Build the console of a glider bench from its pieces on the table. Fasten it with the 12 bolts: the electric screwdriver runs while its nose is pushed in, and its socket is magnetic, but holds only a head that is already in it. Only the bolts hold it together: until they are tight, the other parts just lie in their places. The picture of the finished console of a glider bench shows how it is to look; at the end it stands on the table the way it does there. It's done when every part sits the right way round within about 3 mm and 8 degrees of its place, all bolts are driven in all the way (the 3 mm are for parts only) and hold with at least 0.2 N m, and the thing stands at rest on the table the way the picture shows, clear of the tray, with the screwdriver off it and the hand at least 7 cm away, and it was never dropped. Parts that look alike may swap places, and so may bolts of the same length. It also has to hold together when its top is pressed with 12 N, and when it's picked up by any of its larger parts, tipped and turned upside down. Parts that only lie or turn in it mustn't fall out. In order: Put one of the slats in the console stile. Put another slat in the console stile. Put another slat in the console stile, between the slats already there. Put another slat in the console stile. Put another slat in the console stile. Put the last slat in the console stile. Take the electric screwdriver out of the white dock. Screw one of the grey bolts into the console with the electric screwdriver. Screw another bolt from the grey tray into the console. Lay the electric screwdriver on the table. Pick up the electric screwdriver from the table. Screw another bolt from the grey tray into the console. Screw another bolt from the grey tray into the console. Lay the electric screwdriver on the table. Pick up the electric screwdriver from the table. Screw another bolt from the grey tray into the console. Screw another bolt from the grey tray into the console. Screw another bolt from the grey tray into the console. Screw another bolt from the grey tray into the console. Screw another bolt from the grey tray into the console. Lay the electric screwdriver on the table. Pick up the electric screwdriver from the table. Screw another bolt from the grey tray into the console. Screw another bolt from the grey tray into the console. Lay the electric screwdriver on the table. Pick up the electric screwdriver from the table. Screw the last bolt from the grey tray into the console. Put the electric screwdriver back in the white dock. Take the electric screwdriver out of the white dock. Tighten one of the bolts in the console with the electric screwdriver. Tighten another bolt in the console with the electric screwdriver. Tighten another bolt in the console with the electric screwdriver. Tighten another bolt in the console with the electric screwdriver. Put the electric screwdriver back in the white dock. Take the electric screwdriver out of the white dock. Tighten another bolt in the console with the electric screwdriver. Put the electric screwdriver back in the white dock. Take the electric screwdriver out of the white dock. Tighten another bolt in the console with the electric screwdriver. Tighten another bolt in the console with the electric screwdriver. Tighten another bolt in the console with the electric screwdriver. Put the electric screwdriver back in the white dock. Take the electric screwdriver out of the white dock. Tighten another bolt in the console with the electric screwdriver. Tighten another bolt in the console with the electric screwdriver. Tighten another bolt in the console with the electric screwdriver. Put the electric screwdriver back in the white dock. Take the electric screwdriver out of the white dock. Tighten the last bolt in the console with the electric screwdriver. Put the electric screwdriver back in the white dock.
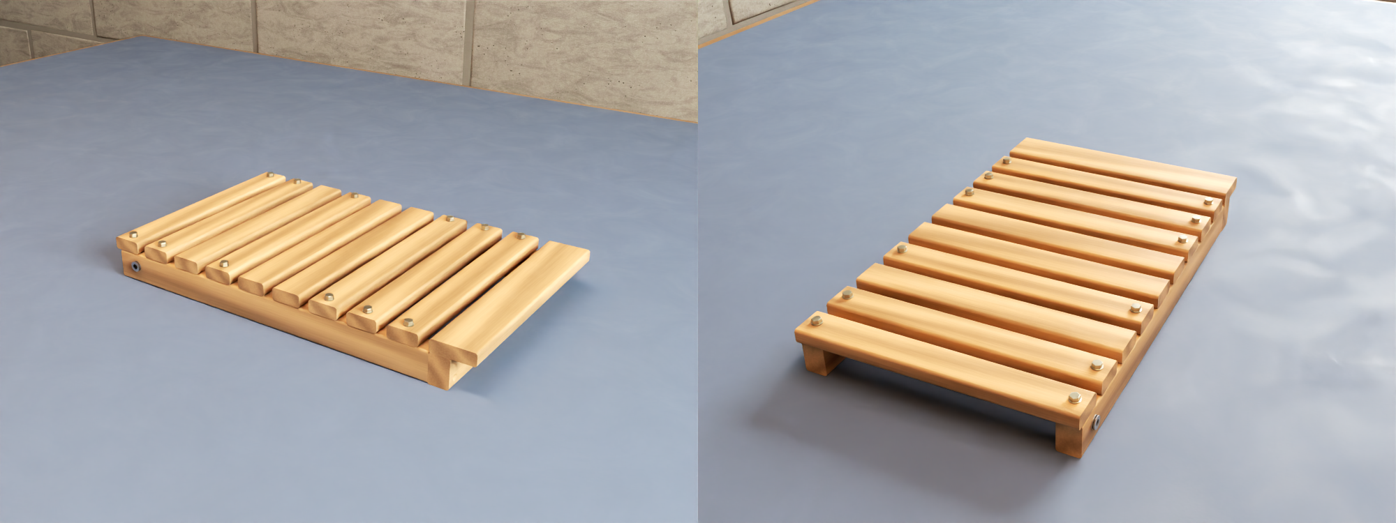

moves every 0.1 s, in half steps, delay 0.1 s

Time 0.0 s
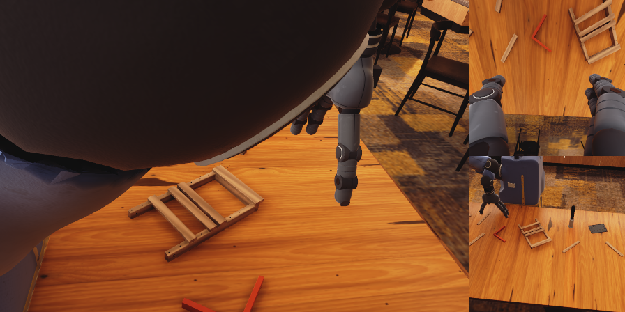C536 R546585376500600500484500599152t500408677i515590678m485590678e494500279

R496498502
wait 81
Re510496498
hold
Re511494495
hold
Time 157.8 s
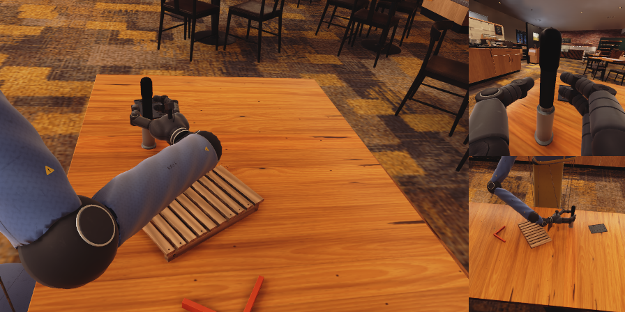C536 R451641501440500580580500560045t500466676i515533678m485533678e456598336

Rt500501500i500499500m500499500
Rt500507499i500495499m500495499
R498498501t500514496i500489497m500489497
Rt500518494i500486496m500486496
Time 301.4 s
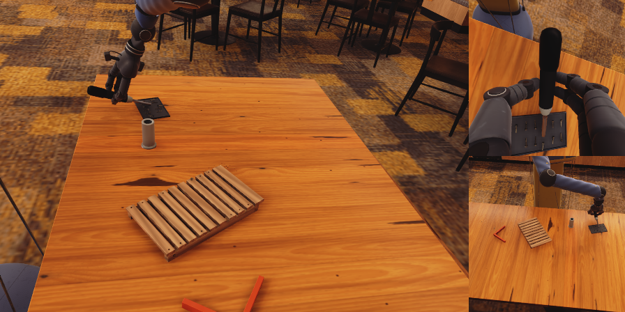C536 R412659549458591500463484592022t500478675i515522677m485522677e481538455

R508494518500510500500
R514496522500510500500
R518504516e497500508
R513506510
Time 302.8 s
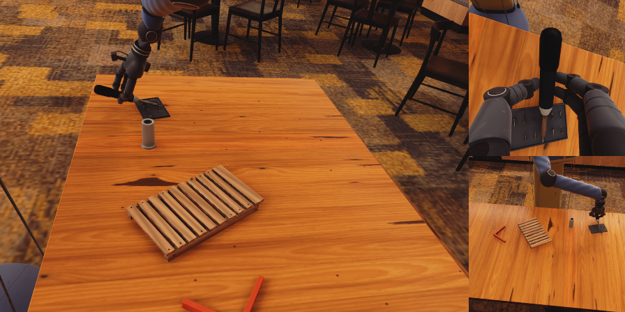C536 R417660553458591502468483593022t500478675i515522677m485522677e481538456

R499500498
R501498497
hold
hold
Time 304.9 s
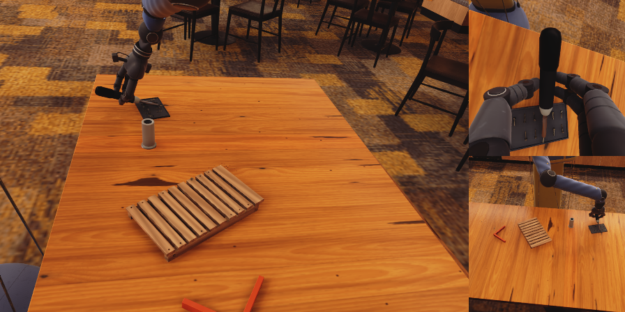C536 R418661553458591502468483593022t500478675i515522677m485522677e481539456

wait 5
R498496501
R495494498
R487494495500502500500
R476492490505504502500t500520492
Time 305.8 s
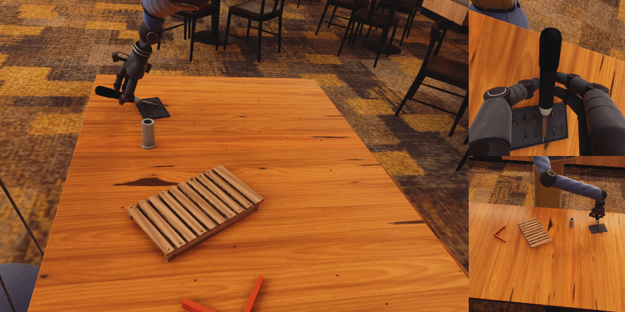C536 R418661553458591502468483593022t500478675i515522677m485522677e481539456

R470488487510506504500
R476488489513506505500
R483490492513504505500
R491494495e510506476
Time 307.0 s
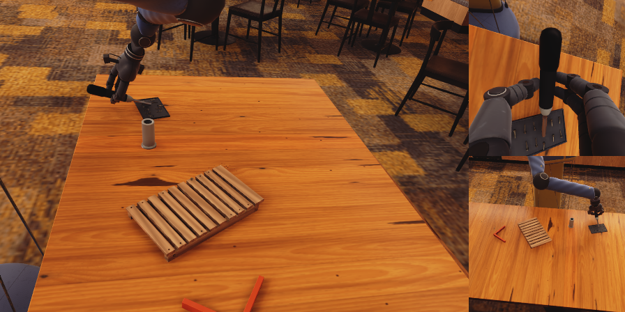C536 R412659551455588513474473593022t500478675i515522677m485522677e486543445

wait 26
R499496503
R507494510500504500500
R514494518500508500500
R518502516
R515506511
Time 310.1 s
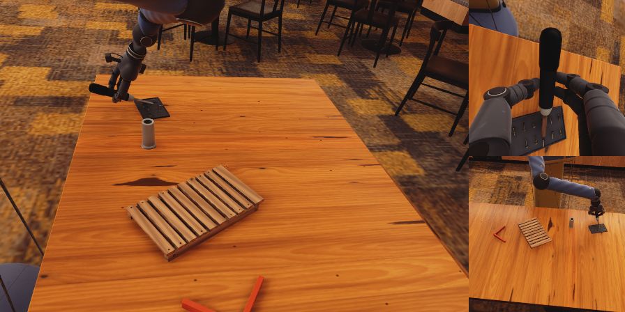C536 R414659553455588514477473594022t500478675i515522677m485522677e485544445

R509504505
hold
hold
hold
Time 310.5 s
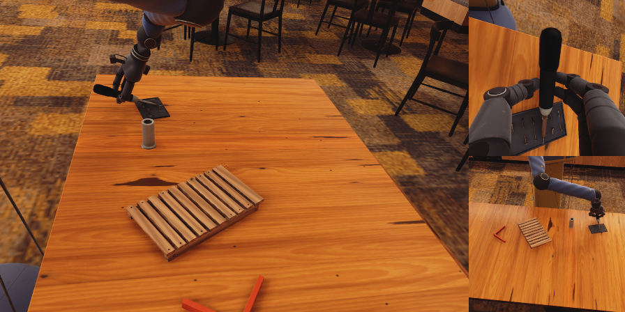C536 R416661554455588515477473594022t500478675i515522677m485522677e485544445

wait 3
R501496502
R503498503
R503500503
R503502501
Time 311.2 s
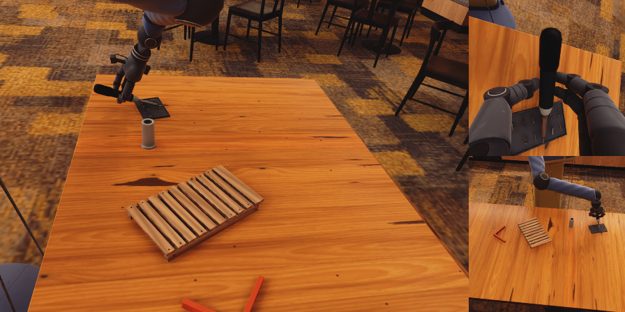C536 R417661554456588515477473594022t500478675i515522677m485522677e485544445

R501500497
R500498496
R501496497
hold
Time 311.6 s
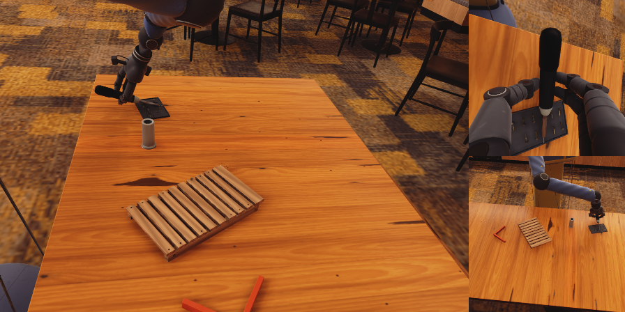C536 R417661554456588515477473594022t500478675i515522677m485522677e485544445

R497496503
R498496505
hold
hold
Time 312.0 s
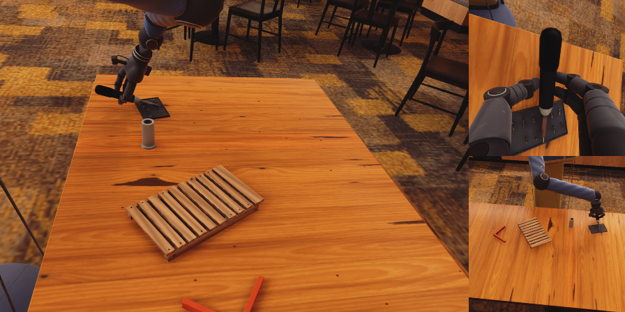C536 R417661554456588515477473594022t500478675i515522677m485522677e485544445

R499496498
R498498496
hold
hold
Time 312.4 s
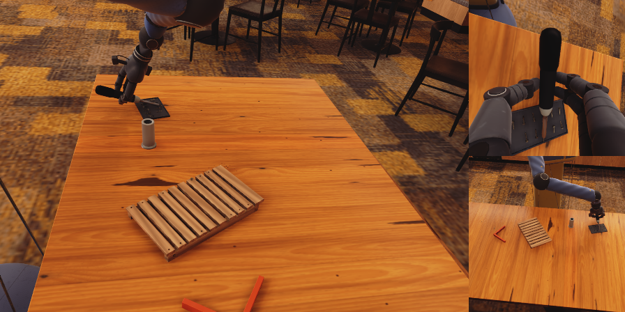C536 R418661554456588515477473594022t500478675i515522677m485522677e485544445

hold
hold
R498496501
hold
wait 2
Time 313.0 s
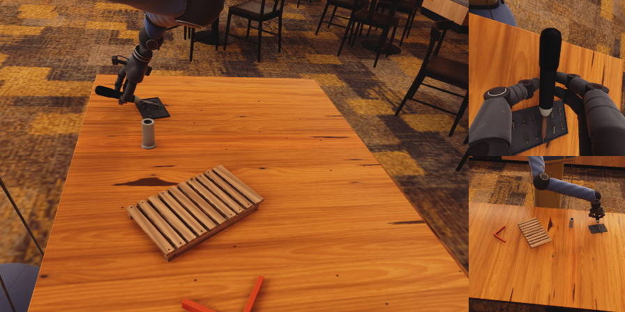C536 R418661554456588515477473594022t500478675i515522677m485522677e485544445

R498496501
hold
R499496503
hold
hold
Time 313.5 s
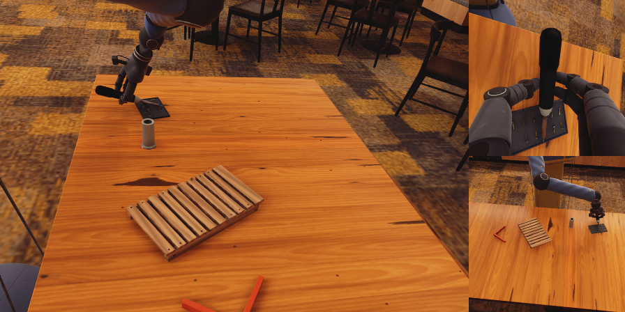C536 R418661554456588515477473594022t500478675i515522677m485522677e485544445

hold
hold
hold
hold
R500496500
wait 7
R496496500
R490496498e500496504
R480492493503502503500
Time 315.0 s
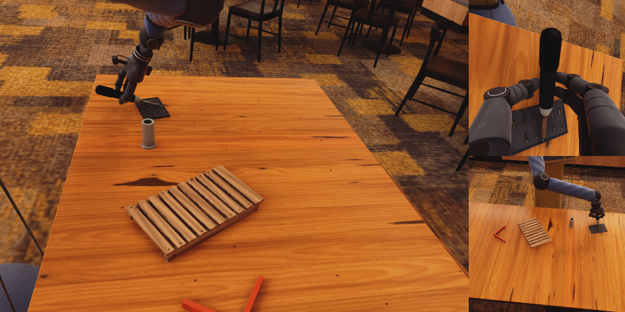C536 R418661554456588515477473594022t500478675i515522677m485522677e485544445

R469488489509504505500
R470490487512506503500
R478490490512506503500
R487492495510504504500
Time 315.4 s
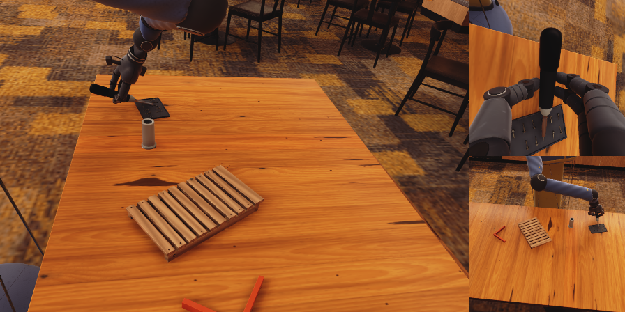C536 R412660552454586522481466592022t500478675i515522677m485522677e488548437

hold
hold
hold
hold
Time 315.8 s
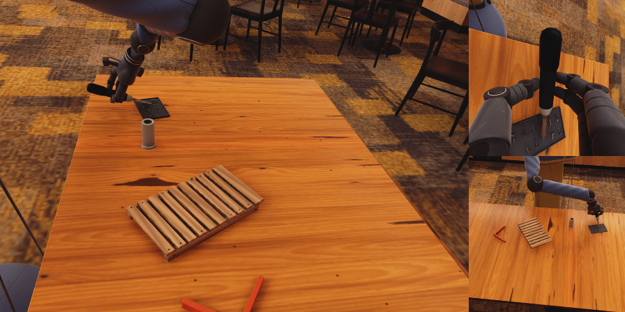C536 R411659552453585525483463591022t500478675i515522677m485522677e488549435

hold
hold
hold
hold
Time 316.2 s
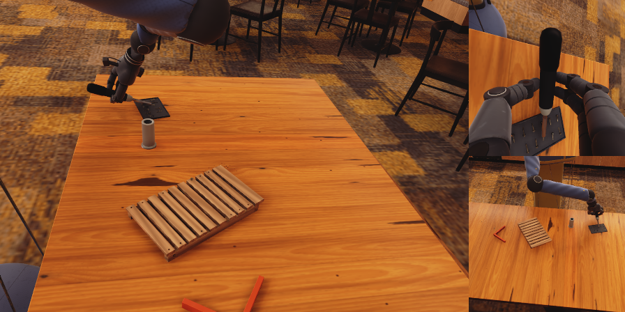C536 R411659552453585526483463591022t500478675i515522677m485522677e488549434

hold
hold
hold
hold
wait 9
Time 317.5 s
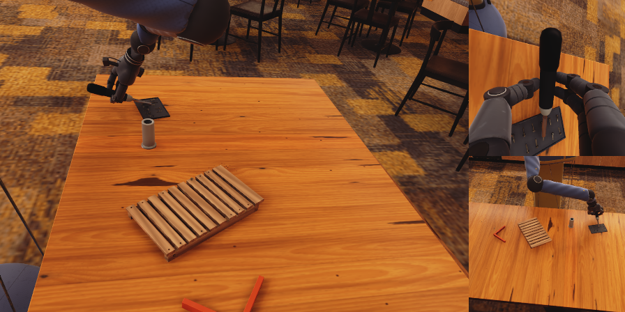C536 R411659552453585526483463591022t500478675i515522677m485522677e488549434

hold
hold
hold
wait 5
R497486499
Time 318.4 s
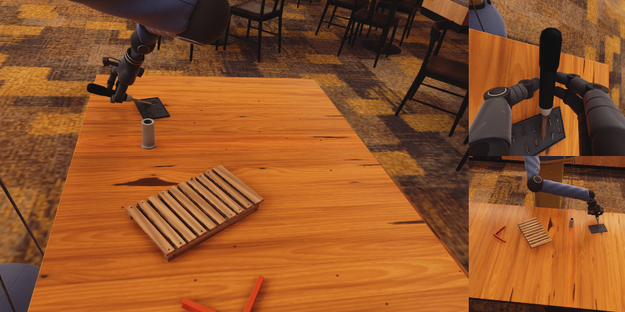C536 R411659552453585526483463591022t500478675i515522677m485522677e488549434

R499466498
R504440494e516466491
R512414486501504502500
R518402475502508504500e532454454
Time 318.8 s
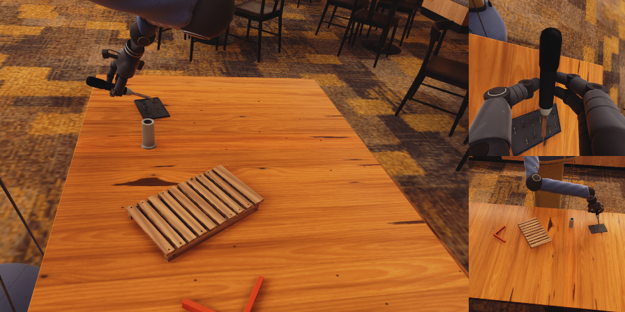C536 R413647550453584527484462591022t500478675i515522677m485522677e492543431

R523400466502508506500
R530410457503510507500
R541430443505514511500e532482397
R550454433506518515500
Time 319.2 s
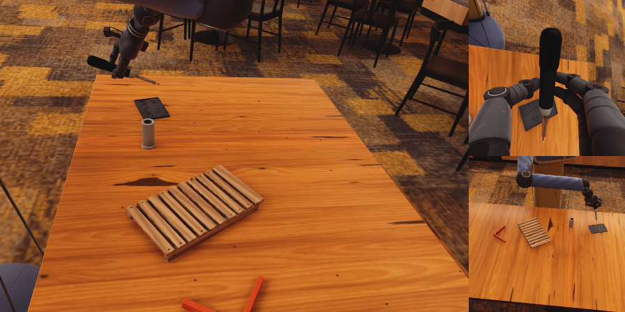C536 R420629540452581533494459591022t500478675i515522677m485522677e499535413

R556472428507518517500e518508364
R559482425505518517500
R559484425505518517500
R560484422505518517500e495512361
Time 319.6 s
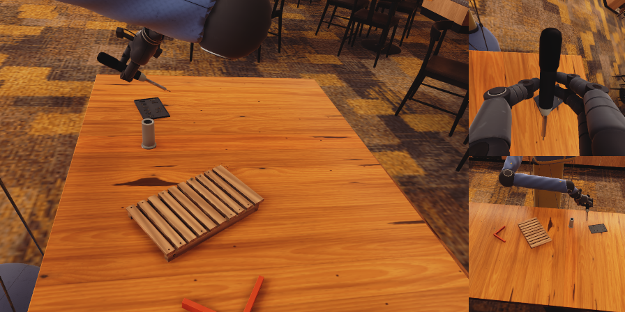C536 R432624526448574543510456589022t500478675i515522677m485522677e502537390

R562484421505518517500
R562482421506518519500e481502364
R561482420507518521500
R565480418507518521500e470496374
